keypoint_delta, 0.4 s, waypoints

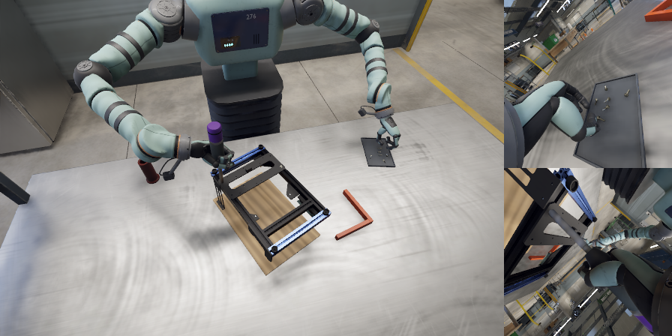R -62 493 417, 82 21 -54, 50 22 84, 0, tips 30 55 85, 16 28 62, 5 27 61. L 481 725 687, -5 98 -18, -58 12 80, 5, tips 15 -27 90, 15 -52 92, 5 -37 62. Base. Camera 744, -3 77 64, 100 4 0

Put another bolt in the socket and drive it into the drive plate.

R500484501501497499501497499t498505498i502509482m500512485 L500500499497501504503500497t500500500i500501500m500500500 B500500500
